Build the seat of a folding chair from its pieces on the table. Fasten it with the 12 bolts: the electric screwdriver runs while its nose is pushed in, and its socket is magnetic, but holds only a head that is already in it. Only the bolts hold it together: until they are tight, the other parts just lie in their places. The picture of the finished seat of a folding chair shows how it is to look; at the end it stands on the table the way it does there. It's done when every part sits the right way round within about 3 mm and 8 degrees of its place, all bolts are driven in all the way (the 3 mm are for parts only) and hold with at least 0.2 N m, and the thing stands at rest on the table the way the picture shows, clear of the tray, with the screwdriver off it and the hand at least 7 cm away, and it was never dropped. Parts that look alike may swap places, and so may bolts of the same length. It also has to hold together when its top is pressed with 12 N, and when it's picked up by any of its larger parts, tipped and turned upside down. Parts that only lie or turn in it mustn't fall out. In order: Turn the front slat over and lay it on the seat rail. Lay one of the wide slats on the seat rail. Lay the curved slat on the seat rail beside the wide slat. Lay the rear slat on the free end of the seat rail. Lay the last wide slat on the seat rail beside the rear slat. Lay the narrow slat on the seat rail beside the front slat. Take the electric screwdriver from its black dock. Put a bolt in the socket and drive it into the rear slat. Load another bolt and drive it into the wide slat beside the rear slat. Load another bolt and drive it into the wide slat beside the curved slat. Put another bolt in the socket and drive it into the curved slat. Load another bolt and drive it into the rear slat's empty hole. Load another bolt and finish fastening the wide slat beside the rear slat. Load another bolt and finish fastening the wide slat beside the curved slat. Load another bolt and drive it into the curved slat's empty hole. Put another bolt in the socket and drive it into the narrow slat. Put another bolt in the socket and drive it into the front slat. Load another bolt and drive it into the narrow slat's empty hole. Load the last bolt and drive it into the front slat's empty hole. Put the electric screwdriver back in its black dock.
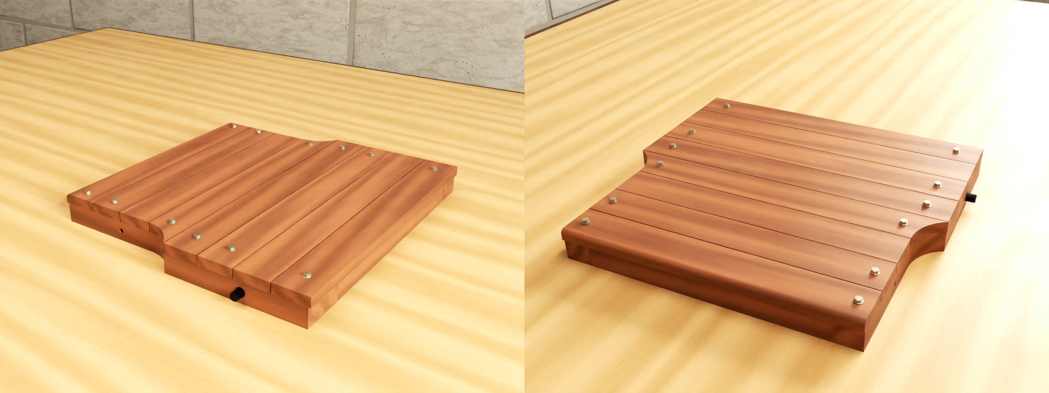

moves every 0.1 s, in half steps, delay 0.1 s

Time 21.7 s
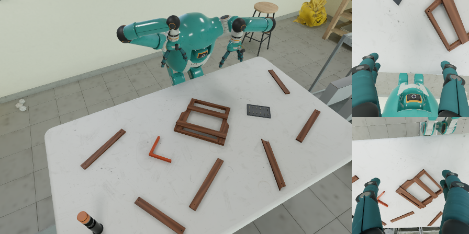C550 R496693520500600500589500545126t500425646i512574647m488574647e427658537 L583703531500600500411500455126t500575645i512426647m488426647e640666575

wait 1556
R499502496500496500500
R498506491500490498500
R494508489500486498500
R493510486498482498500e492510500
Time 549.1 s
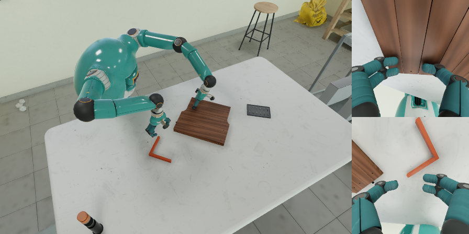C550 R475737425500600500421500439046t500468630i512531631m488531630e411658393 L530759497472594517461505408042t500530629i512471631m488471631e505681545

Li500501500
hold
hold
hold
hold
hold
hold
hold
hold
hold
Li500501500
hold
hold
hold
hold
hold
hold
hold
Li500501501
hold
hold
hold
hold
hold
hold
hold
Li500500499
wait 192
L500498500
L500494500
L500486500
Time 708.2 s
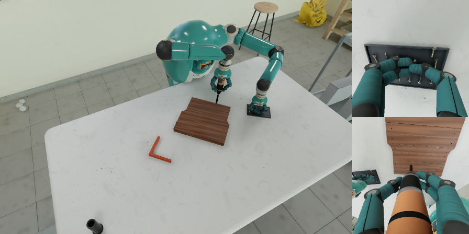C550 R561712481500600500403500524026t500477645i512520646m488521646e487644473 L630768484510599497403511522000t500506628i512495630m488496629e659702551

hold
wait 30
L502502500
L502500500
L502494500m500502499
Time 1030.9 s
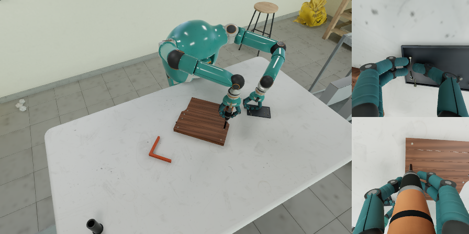C550 R569726443501600500403501525025t500478645i512522646m488519646e500654469 L619767491481598498594518472007t500512629i512488631m488488631e663698558

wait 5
Lt500505503i500497503m500501500
R500502500 Lt500497501i500504501m500505500
R500506500 Lt500496500i500505500
R500506498 Li500505500m500505500
R500502498 Lt500497501i500505500m500504500
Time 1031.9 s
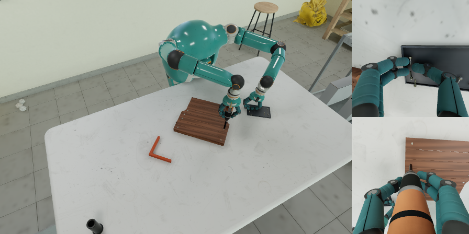C550 R569727443501600500403501525025t500478645i512522646m488519646e500655469 L619767491481598498594518472000t500509629i512492630m488492631e663699558

R500500500 Lt500497501
Lt500502501i500501500m500501500
Lt500501500m500501499
Lt500498499i500503499m500503498
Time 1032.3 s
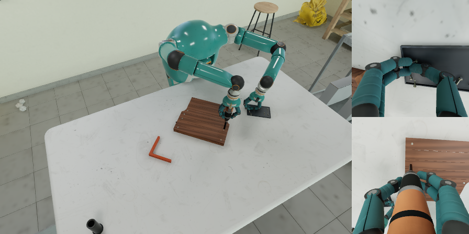C550 R569727443501600500403501525025t500478645i512522646m488519646e500655469 L619767491481598498594518472000t500507628i512495630m488495631e663699558

Lm500504498
Lt500497499i500503499
Lt500499500i500502500m500502500
hold
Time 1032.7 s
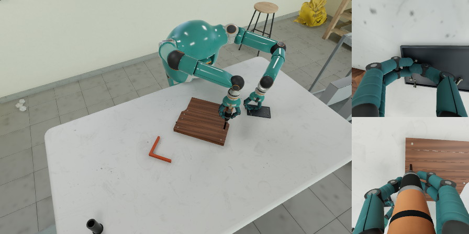C550 R569727443501600500403501525025t500478645i512522646m488519646e500655469 L619767491481598498594518472000t500507628i512496630m488497630e663699558

Lm500501499
Lt500498500
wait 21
R500502500 L497504503
R500504500 L497500503
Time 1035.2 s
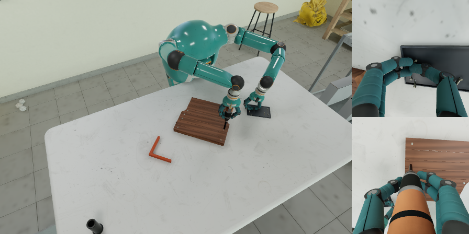C550 R569727443501600500403501525025t500478645i512522646m488519646e500655469 L619767491481598498594518472000t500506628i512496630m488497630e663699558

R500508500 L497496503
R500508500 L500488502t500498499i500502499m500502499
R500508500 L500476500
R500506500 L500466500498504500500
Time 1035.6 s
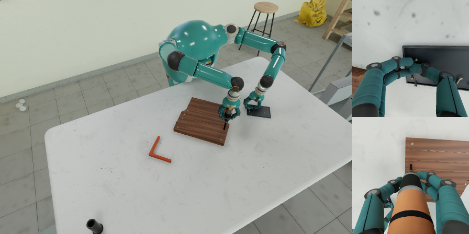C550 R569729443501600500403501525025t500478645i512522646m488519646e500656469 L618766491481598498594518472000t500506629i512497630m488497630e663698558

R500512500 L496462501496512501500
R500516500 L491462502493520505500
R500518500 L489466502489534506500
R500518500i500485495 L487470503484546507500e507486514
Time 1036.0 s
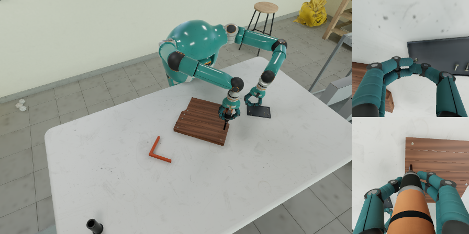C550 R569731443501600500403501525025t500478645i512522646m488519646e501656468 L617757492478597496588518456000t500506629i512497630m488497630e664694560

R498514500 L485476505480554508500
R498514500 L481480504476560507500
Rt500516494i500486496m500489497 L481484502474562507500
L481486502474564507500
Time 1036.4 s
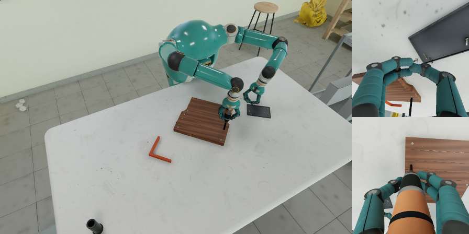C550 R569730443501600500403501525025t500479645i512522646m488520646e501657468 L613752493470595490560511421000t500506629i512497630m488497630e666694564

R498516500 L481486502472562504500
L481486502469562503500
L481486502469562503500
L481488502467560503500
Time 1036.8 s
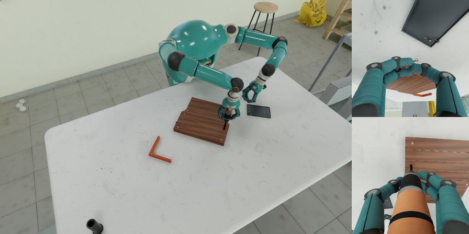C550 R569731443501600500403501525025t500479645i512522646m488519646e501657468 L609749493463592486523494403000t500506629i512497630m488497630e666695566

L481488504465560503500
R498516500 L483490504465558501500e506502518
Rm500490497 L481490504463558500500
L481492504461556500500
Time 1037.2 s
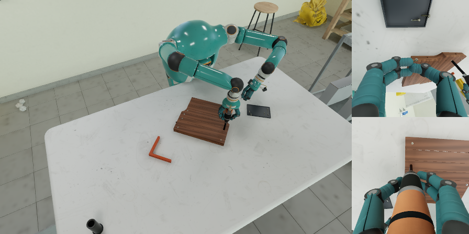C550 R569731443501600500403501525025t500479645i512522646m488519646e500657468 L605746494455587481480469407000t500506629i512497630m488497630e668696570

L481492504460556497500
L481492502458556495500
L479492502458554497500
L481494502456552497500
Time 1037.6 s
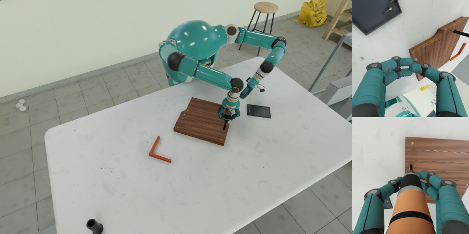C550 R569731443501600500403501525025t500479645i512522646m488519646e500657468 L600744495448582475445446437000t500506629i512497630m488497630e668699573

L481494504454552494500
R500516500 L481494504454550494500
L481494504453550492500
L480496506453548492500
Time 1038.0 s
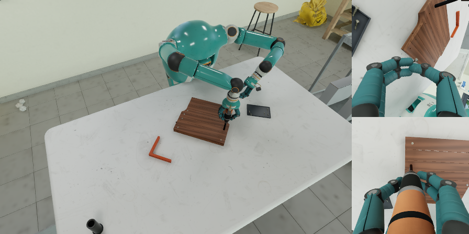C550 R569731443501600500403501525025t500479645i512522646m488519646e500657468 L595743496440575470427434482000t500506629i512497630m488497630e669703577

L481498502457542493500
R498514500 L485500501462536494500e500512508
Re502500500 L490500500472526496500
R498516500 L494502501482518498500
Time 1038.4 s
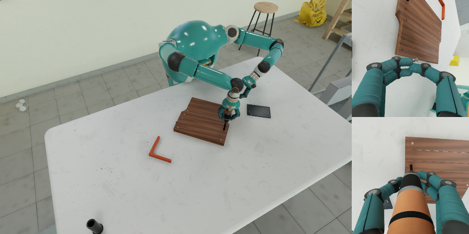C550 R569731443501600500403501525025t500479645i512522646m488519646e501657468 L592742496435568467424440525000t500506629i512497630m488497630e669706579

hold
L500500498498502500500
hold
hold
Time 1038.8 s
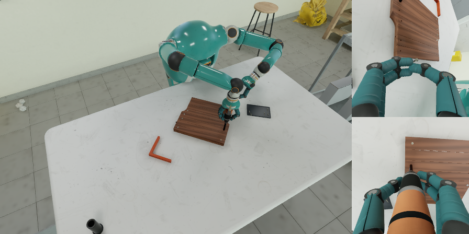C550 R569731443501600500403501525025t500479645i512522646m488519646e501656469 L591742496434567466425442532000t500506629i512497630m488497630e669707580

hold
hold
R498516500
hold
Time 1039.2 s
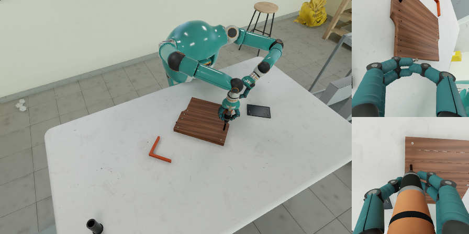C550 R569732443501600500403501525025t500479645i512522646m488519646e501657468 L591742496434567466425442532000t500506629i512497630m488497630e669707580

hold
hold
hold
hold
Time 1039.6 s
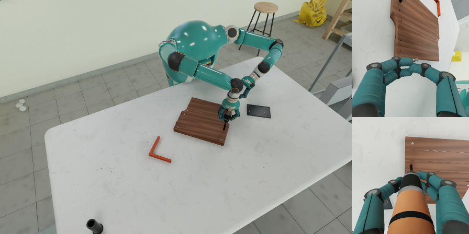C550 R569732443501600500403501525025t500479645i512522646m488519646e501657468 L591742496434567466425442532000t500506629i512497630m488497630e669707580

hold
hold
R498514500
hold
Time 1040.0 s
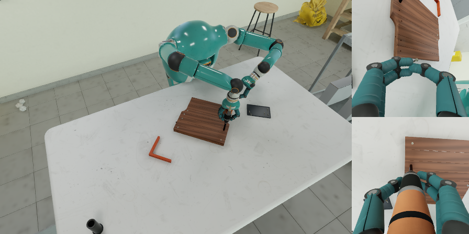C550 R569732443501600500403501525025t500479645i512522646m488519646e501657468 L591742496434567466425442532000t500506629i512497630m488497630e669707580

R498514500
hold
hold
hold
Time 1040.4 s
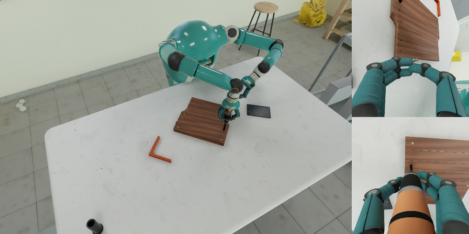C550 R569732443501600500403501525025t500479645i512522646m488520646e501657468 L591742496434567466425442532000t500506629i512497630m488497630e669707580

hold
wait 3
R498510500502498500500
R498504498502494500500
R498498500
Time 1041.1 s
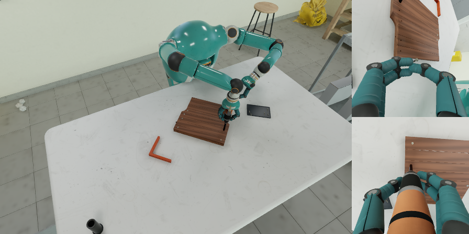C550 R569732443501600500403501524025t500478645i512522646m488519646e501657468 L591742496434567467425442532000t500506629i512497630m488497630e669707580

R500494500
R500492500t500516494i500487496
R500490500
R500488502t500515494
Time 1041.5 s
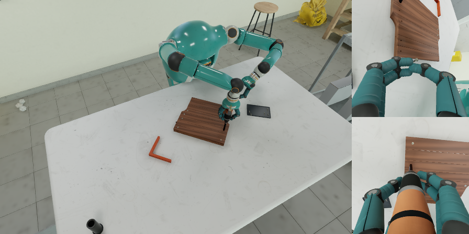C550 R569731443501600501403500523026t500478645i512522646m488519646e500656468 L591742496434567467425442532000t500506629i512497630m488497630e669707580

Rm500491497 L500500502
hold
hold
hold
hold
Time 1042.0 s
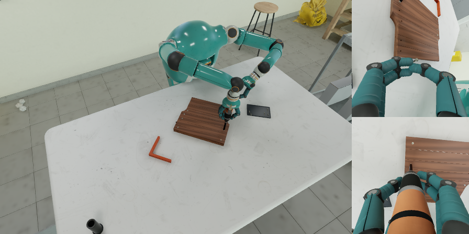C550 R569730443501600501403500523026t500478645i512522646m488519646e500656469 L591742496434567467425442532000t500506629i512497630m488497630e669707580

Ri500488496
R500498500
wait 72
R500494500
R500490500
R500480500
R500468502
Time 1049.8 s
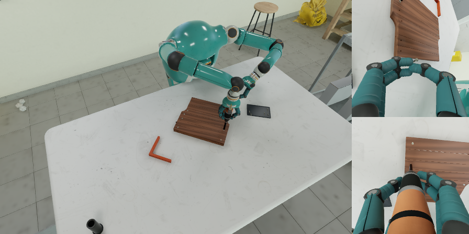C550 R569728443501600501403500523026t500478645i512522646m488519646e500655469 L591742496434567467425442532000t500506629i512497630m488497630e669707580

R498456508501500496500
R494448517504500491500
R489444532507500485500
R485442550511500478500e433474506
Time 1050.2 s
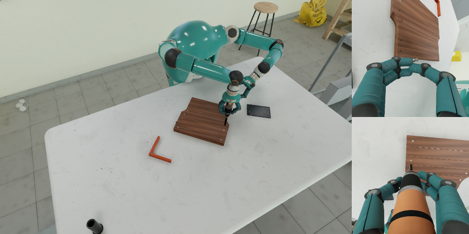C550 R568718447507600503403506523026t500478645i512522646m488519646e494651470 L591742496434567467425442532000t500506629i512497630m488497630e669707580

R482444564517500469500
R476448573520500463500
R473452578521502460500
R476454581521502460500e395508514
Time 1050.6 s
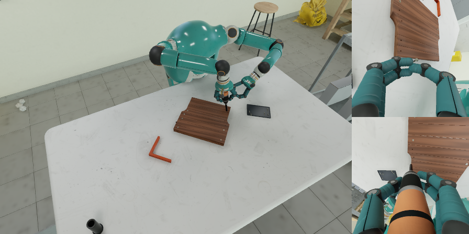C550 R565708460529595514406525525026t500478645i512522646m488519646e479649471 L591742496434567467425442532000t500506629i512497630m488497630e669707580

R480460575521500461500
R482466566520500465500
R485478552516500473500
R490484537512500482500
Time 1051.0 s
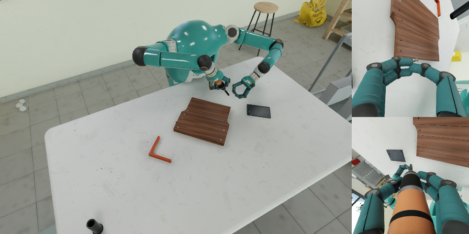C550 R561699477555579527417547531026t500478645i512522646m488519646e455653475 L591742496434567467425442532000t500506629i512497630m488497630e669707580

R495492522506500489500
R498496510
R500498502502498500500
hold
